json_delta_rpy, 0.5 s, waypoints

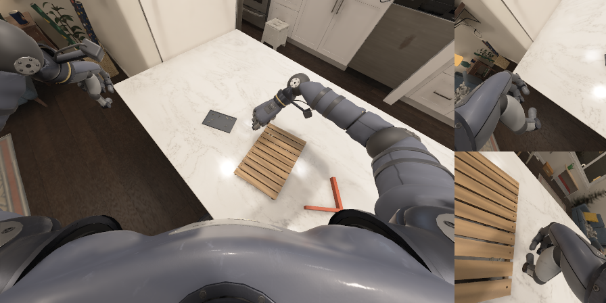R 525 -158 44, 16 9 -98, -49 87 0, 0, tips 18 36 105, 19 58 106, 6 43 72, -10 40 64, -21 39 57. L 469 331 273, 0 0 -100, -98 -21 0, 18, tips 17 -24 106, 17 -70 108, 6 -44 74, -10 -40 66, -22 -39 59. Base. Camera 114 -2 597, 47 -1 -89, -2 -100 0

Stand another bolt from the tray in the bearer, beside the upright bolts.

{"right": {"position": {"x": 46.2, "y": 104.9, "z": -0.8}, "rotation": {"roll": -5.0, "pitch": 8.7, "yaw": -49.5}, "grip": 0.05, "thumb": {"thumb_x": -0.5, "thumb_y": -3.6, "thumb_z": 2.1}, "index": {"index_x": -0.4, "index_y": 3.2, "index_z": 2.0}, "middle": {"middle_x": 0.0, "middle_y": 0.0, "middle_z": 2.7}, "ring": {"ring_x": 0.0, "ring_y": 0.1, "ring_z": 2.4}, "little": {"little_x": -0.5, "little_y": 0.1, "little_z": 2.4}}, "left": {"position": {"x": 0.1, "y": 0.4, "z": -0.4}, "rotation": {"roll": -0.1, "pitch": 0.0, "yaw": 0.0}, "thumb": {"thumb_x": 0.0, "thumb_y": -0.1, "thumb_z": -0.1}, "index": {"index_x": 0.5, "index_y": 0.3, "index_z": 0.0}, "middle": {"middle_x": 0.0, "middle_y": -0.1, "middle_z": -0.2}, "ring": {"ring_x": -0.1, "ring_y": 0.0, "ring_z": -0.9}, "little": {"little_x": 0.1, "little_y": 0.0, "little_z": 0.0}}, "base": {"forward": 0.2, "left": 0.0, "turn_left": 0.0}}
